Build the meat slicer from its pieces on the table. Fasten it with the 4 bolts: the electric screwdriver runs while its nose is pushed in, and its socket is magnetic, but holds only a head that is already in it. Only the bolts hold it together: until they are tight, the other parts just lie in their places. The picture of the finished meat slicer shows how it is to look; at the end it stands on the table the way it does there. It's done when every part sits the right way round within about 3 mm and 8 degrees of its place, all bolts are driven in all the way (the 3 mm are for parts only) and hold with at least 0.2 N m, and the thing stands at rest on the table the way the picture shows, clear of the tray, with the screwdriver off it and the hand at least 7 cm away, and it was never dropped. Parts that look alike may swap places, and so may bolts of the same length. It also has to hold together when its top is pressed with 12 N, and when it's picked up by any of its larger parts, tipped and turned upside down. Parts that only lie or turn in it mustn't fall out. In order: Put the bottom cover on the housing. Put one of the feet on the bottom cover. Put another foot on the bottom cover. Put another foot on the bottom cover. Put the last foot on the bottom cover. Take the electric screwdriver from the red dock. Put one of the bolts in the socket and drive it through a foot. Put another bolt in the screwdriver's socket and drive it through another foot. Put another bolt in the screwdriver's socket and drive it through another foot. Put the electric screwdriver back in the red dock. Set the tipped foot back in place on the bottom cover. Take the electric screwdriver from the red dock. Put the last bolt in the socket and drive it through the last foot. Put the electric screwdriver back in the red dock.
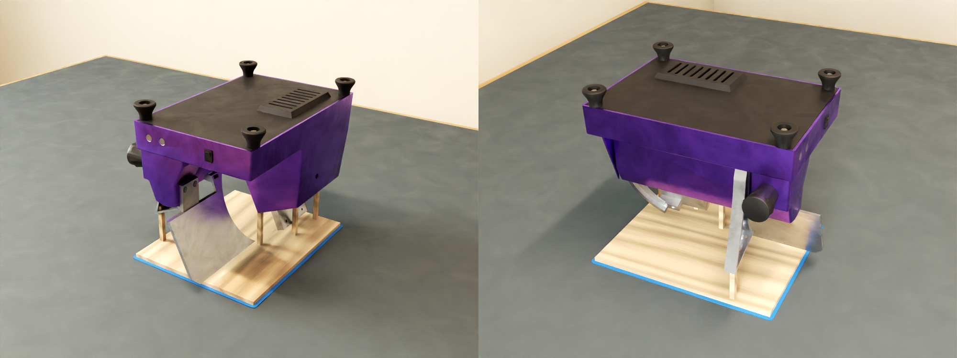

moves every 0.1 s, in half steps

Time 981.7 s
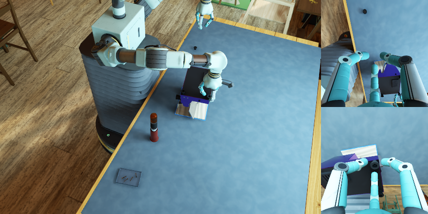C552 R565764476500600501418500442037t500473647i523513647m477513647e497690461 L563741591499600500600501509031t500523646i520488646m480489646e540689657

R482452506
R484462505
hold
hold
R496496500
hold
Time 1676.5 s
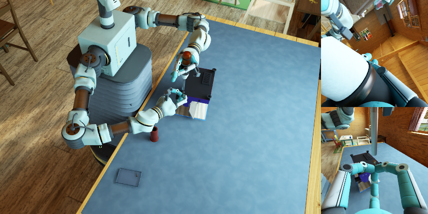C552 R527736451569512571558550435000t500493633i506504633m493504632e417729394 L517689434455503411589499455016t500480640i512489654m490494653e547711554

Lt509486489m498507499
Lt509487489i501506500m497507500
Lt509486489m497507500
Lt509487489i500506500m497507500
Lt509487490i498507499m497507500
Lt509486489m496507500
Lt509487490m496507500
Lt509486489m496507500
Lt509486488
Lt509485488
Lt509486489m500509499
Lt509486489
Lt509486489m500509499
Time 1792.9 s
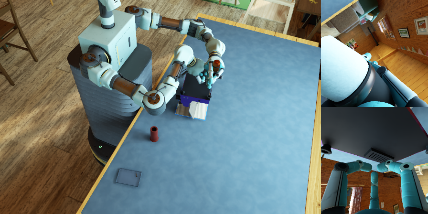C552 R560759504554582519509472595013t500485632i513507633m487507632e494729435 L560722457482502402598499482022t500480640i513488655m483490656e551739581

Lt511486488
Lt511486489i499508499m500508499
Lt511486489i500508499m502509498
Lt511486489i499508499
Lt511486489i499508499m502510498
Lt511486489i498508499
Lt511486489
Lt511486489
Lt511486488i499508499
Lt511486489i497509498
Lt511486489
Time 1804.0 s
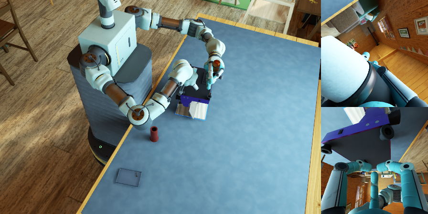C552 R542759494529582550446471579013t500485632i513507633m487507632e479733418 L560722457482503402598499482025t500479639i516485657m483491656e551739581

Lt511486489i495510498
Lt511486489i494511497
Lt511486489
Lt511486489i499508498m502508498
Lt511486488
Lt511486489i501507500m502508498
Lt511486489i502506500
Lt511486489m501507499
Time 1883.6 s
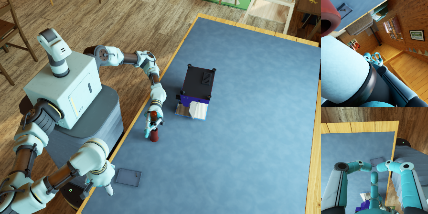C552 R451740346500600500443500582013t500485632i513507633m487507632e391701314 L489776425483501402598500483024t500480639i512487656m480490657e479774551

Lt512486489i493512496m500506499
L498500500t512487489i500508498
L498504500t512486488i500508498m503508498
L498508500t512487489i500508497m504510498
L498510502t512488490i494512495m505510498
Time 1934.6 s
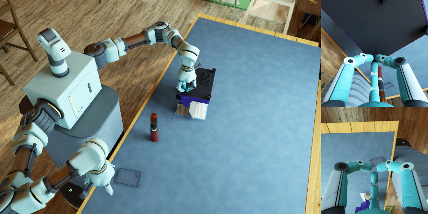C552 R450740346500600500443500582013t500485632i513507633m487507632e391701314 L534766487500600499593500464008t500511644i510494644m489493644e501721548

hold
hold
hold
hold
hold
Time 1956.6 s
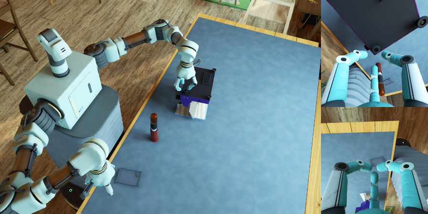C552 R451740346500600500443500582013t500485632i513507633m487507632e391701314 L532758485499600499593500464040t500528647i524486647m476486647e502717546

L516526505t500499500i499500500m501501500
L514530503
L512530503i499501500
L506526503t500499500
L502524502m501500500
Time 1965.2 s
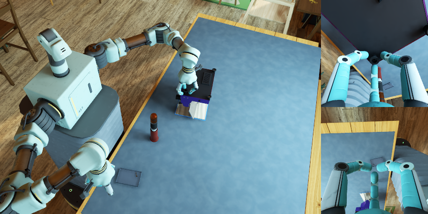C552 R451740346500600500443500582013t500485632i513507633m487507632e391701314 L535767485499600499593500464031t500523647i521488647m479488647e502722547

Lt500494500i495503500m505503500
Lt500494500i495503500m505503500
Lt500498499i497501499m502502499
Lt500495498i493504497m507504497
Lt500493497i492505496m508505496
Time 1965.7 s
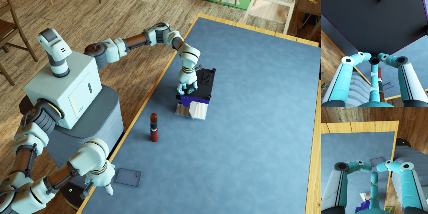C552 R451740346500600500443500582013t500485632i513507633m487507632e391701314 L535767485499600499593500464019t500517646i515491646m485491646e502722547

Lt500494498
hold
hold
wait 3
Li494503497
hold
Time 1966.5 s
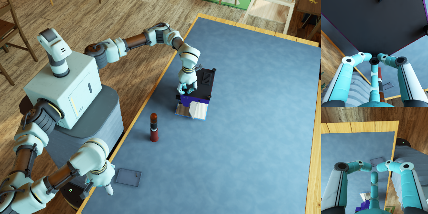C552 R451740346500600500443500582013t500485632i513507633m487507632e391701314 L535767485499600499593500464016t500516646i514492646m486492646e502722547

hold
hold
hold
Li494503498
hold
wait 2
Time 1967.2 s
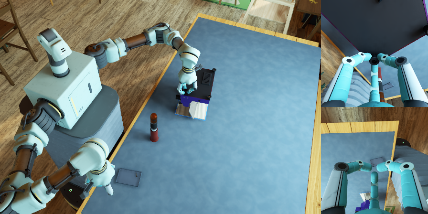C552 R451740346500600500443500582013t500485632i513507633m487507632e391701314 L535767485499600499593500464016t500516646i514492646m486492646e502722547

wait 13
Lm506503498
hold
hold
Lm506503497
hold
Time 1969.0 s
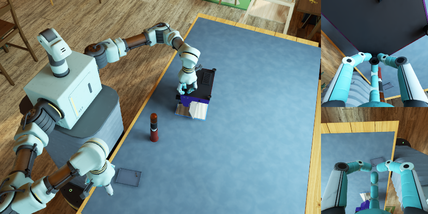C552 R451740346500600500443500582013t500485632i513507633m487507632e391701314 L535767485499600499593500464016t500516646i514492646m486492646e502722547

hold
hold
hold
hold
Li493503497
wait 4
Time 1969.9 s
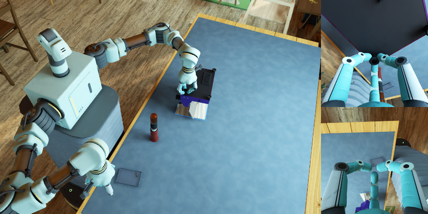C552 R451740346500600500443500582013t500485632i513507633m487507632e391701314 L535767485499600499593500464016t500516646i514492646m486492646e502722547

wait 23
L498496500
L498494500
L494488499
L488478497i494504497
L481470494
L473464490
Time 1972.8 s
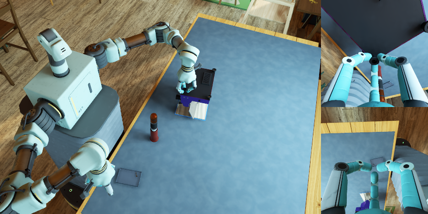C552 R451740346500600500443500582013t500485632i513507633m487507632e391701314 L533764485499600499593500464016t500516646i514492646m486492646e502720547

L471464489i493503497
L471466489
L477474492
L486484495
hold
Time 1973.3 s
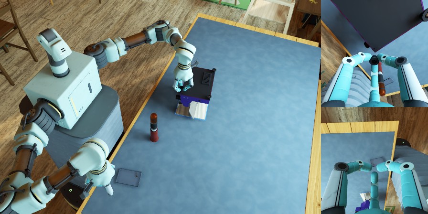C552 R451740346500600500443500582013t500485632i513507633m487507632e391701314 L529759483500600499593500464016t500516646i514492646m486492646e502718546

hold
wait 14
L498500502
L500506504
L505516506
L509526509
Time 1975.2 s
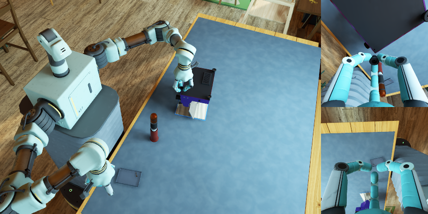C552 R451740346500600500443500582013t500485632i513507633m487507632e391701314 L529760483499600500593500464016t500516646i514492646m486492646e502718546

L509532509
L507532509
L503528506
L500522504
L498516502
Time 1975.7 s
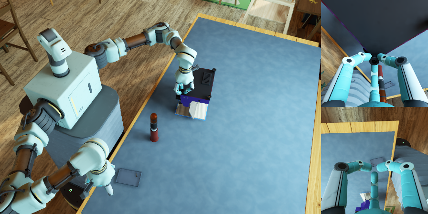C552 R451740346500600500443500582013t500485632i513507633m487507632e391701314 L531767484499600500593501464016t500516646i514492646m486492646e502722547

L500510500
hold
Lm505503498
Lt500498499i498502499m503502499
hold
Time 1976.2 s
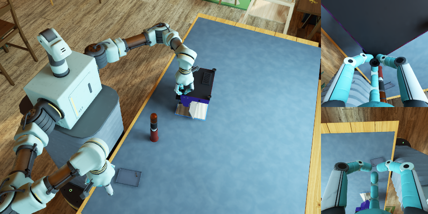C552 R451740346500600500443500582013t500485632i513507633m487507632e391701314 L531768484499600499593500464008t500513645i510494644m489494644e502722547

hold
Lt500499500i498501499m502501499
Li499500500m501501500
hold
Lt500499500i500499500m501500500
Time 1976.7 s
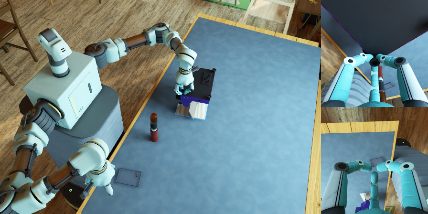C552 R451740346500600500443500582013t500485632i513507633m487507632e391701314 L531768484499600499593500464009t500513645i511494645m489494645e502722547

Lm501500500
Lt500500501m501500500
Lt500500499m500501500
Lt500502500i501500500m499500500
Lt500503500i503499500m497499500
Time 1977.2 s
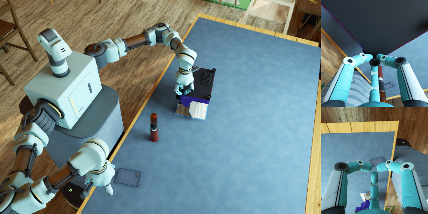C552 R451740346500600500443500582013t500485632i513507633m487507632e391701314 L531768484499600499593500464011t500514645i511493645m488493646e502722547

Lt500504500i504498500m496498500
Lt500505500i505497501m495497500
Lt500505501i505497502m495497501
Lt500503501i503499501m497498501
Lt500507501i507496501m493496501
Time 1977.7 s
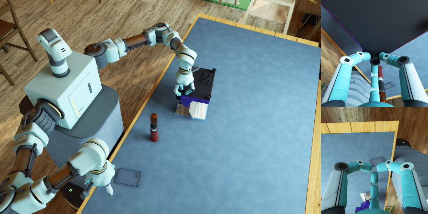C552 R451740346500600500443500582013t500485632i513507633m487507632e391701314 L531768484499600499593500464025t500521646i518490646m482490646e502722547

hold
Lt500505500
hold
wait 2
L498494500
L498488500
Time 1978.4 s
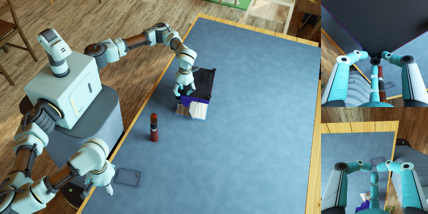C552 R451740346500600500443500582013t500485632i513507633m487507632e391701314 L531768484499600500593500464037t500527646i523487647m477487647e502722547

L496474498
L492458497
L489452493
L485454491
L487466491
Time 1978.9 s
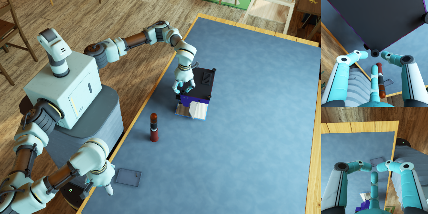C552 R451740346500600500443500582013t500485632i513507633m487507632e391701314 L529761483500600499593500464037t500527646i523487647m477487647e502719546

hold
L494490499
hold
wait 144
L498496500
L494492499
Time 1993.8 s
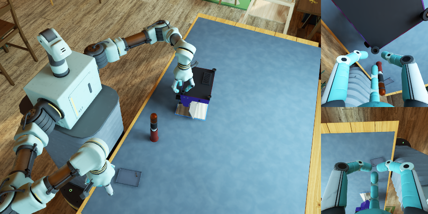C552 R451740346500600500443500582013t500485632i513507633m487507632e391701314 L529759483499600500593500464037t500527646i523487647m477487647e502717546

L490484495
L479472488
L470462483496500500500t500505500i504498500m496498500
L462460477486498501500e502504498
L454464476474496504500t500505500i504498500m496497500
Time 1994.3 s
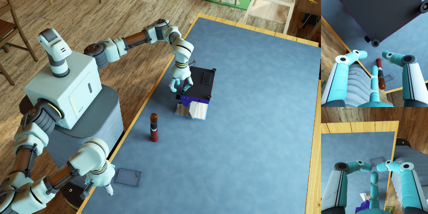C552 R451740346500600500443500582013t500485632i513507633m487507632e391701314 L526755480499600498593500464042t500529647i525486647m475486647e503716545

L448478475459494508500t500509500i509495500m491495500
L443488473445492511500t500505500i505497500m495497500
L441498471433492514500t500511500i510494500m490494500
L439504471427492516500t500504500i504498500m496498500
L435510474423490519500t500510500i510494500m491494500
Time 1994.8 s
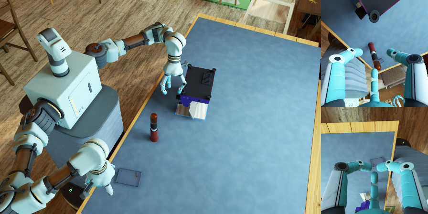C552 R451740346500600500443500582013t500485632i513507633m487507632e391701314 L514752473493592461595494470067t500542647i536480647m464479647e496729555

L436512476423490519500t500504500i504497500m496498500
L440514477425492519500t500511500i510494500m490494500
L446518477427494518500t500503500i502499500m497499500
L450526478428494520500t500509500i508496500m492495500e407496579
L456534480428494520500t500507500i502499499m498499499e419478565
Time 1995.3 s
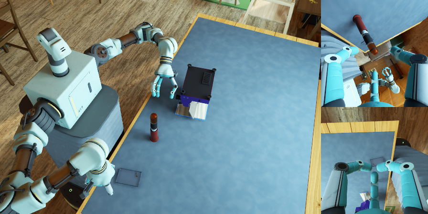C552 R451740346500600500443500582013t500485632i513507633m487507632e391701314 L501755466486559421597493477087t500552647i544475647m456475647e477738573

L465544485430494522500t500509500i509495500m492495500
L473554488432492522500t500514500i514492500m486492500
L481566490437492520500t500505500i507496500m493496500
L485576487443492517500t500509499i509495499m491495499
L486580483455496514500t500504499i504498499m496498499
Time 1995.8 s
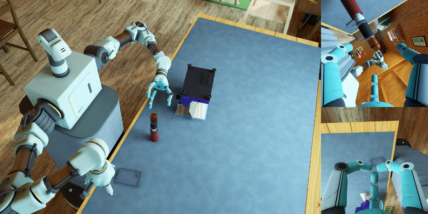C552 R451740346500600500443500582013t500485632i513507633m487507632e391701314 L496763463483519403598498482113t500565647i556468647m444468647e467745578

L488580477469498509500t500510500i511494500m489494500
L488568475482500506500t500510501i512493500m488493500
L490552475t500508501
L492534481496500500500t500506500
hold
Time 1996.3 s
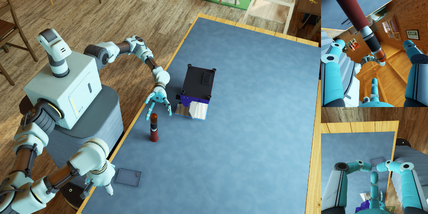C552 R451740346500600500443500582013t500485632i513507633m487507632e391701314 L494778458484500401599500484142t500580647i571459646m429459647e463764572

L496506496
hold
hold
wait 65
L498498498
L497498490
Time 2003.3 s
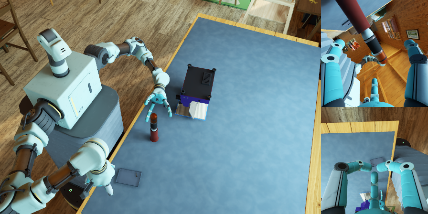C552 R451740346500600500443500582013t500485632i513507633m487507632e391701314 L494779457484499401599500484142t500582647i571459646m429459647e463765572

L496498474
L494496452
L488498433
L485498417
L482500413
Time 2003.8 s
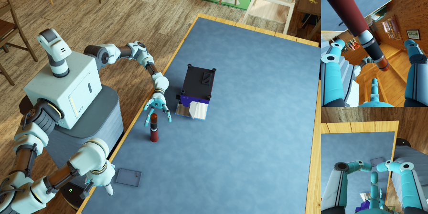C552 R451740346500600500443500582013t500485632i513507633m487507632e391701314 L493779449484499401599500484142t500582647i571459646m429459647e467770566

L484500415
L485500421
L488498433
L489496445
L492496459
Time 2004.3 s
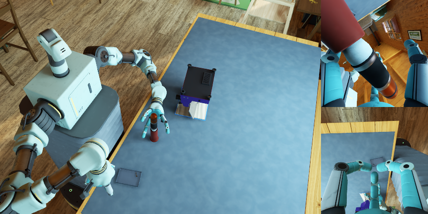C552 R451740346500600500443500582013t500485632i513507633m487507632e391701314 L490780433484499401599500484142t500582647i571459647m429459647e474776556

L495496466
L498496472
L500496476
L498498480
hold
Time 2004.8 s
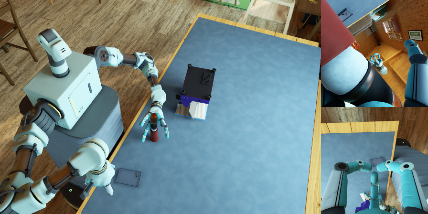C552 R451740346500600500443500582013t500485632i513507633m487507632e391701314 L490779426484499401599500484142t500582647i571459647m429459647e477777551

L497498494
hold
L498496498500500500500
hold
hold
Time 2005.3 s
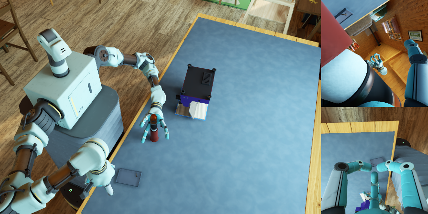C552 R451740346500600500443500582013t500485632i513507633m487507632e391701314 L490779424484500401599500484142t500582647i571459647m429459647e478777550

hold
hold
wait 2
Lt500492504i495502503m505503502
Lt500460510i481509508m520512508
Lt500428505i461519510m540524510
